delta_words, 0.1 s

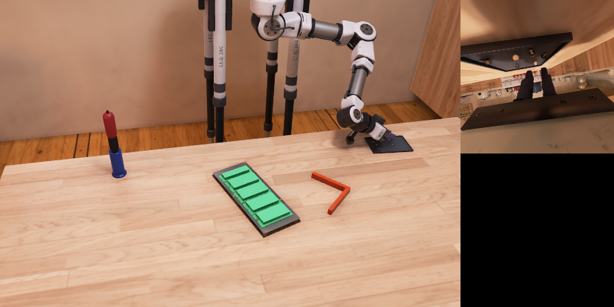R 586 862 1298, 82 50 28, -33 1 94, 17. Base. Camera 894, 0 59 81, 100 0 0

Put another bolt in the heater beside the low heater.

R left 1 down 3 near 1 tipaway 1 tipright 2 B500500500
